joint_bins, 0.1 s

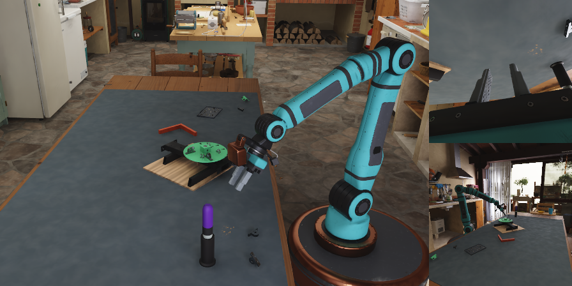R joints -30 -13 129 4 30 -6, 534 282 92, 48 32 -82, -55 84 0, 33. Base. Camera 525 1553 846, 6 -90 -43, -100 -7 1

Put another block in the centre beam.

121 128 129 103 128 164 76 128 128 128
